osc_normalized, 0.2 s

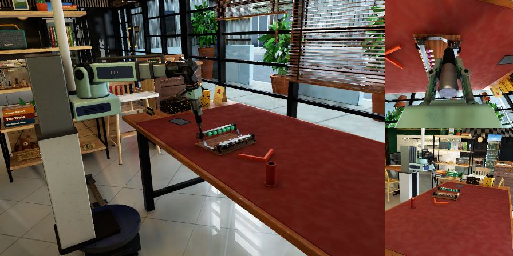R 461 -400 214, 23 13 -96, -21 97 8, 29. Base. Camera -264 -1641 593, 46 83 -31, 87 -50 -4

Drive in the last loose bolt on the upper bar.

[0.002, 0.003, -0.009, 0.000, 0.000, 0.000, 0.97, 0.000, 0.000, 0.000]
